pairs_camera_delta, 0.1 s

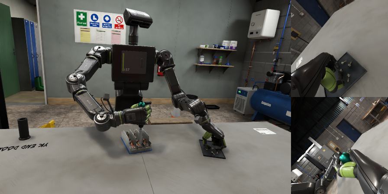R 17 41 807, 58 -26 77, 80 4 -59, 0, tips 35 63 103, 20 38 68, 5 37 68, -9 32 64, -22 31 62. L 326 256 842, -6 97 25, -94 -14 32, 8, tips 18 -30 107, 18 -63 108, 7 -44 74, -10 -40 66, -21 -39 59. Base. Camera 441, 6 -97 -25

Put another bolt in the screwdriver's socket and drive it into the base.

R: position x=+0 y=+0 z=+0 rotation rx=-0.2 ry=+0.0 rz=+0.1 thumb thumb_x=-1 thumb_y=+1 thumb_z=-1 index index_x=+1 index_y=+8 index_z=-13 middle middle_x=+0 middle_y=+8 middle_z=-12 ring ring_x=-1 ring_y=+11 ring_z=-11 little little_x=-1 little_y=+11 little_z=-13 | L: position x=-1 y=+2 z=+1 rotation rx=-0.1 ry=+0.0 rz=+0.0 grip=-1 thumb thumb_x=+0 thumb_y=+0 thumb_z=+1 index index_x=+0 index_y=+0 index_z=+0 middle middle_x=+0 middle_y=+0 middle_z=+0 ring ring_x=+0 ring_y=+0 ring_z=+0 little little_x=+0 little_y=+0 little_z=+0 | base forward=+0 left=+0 turn_left=+0.0
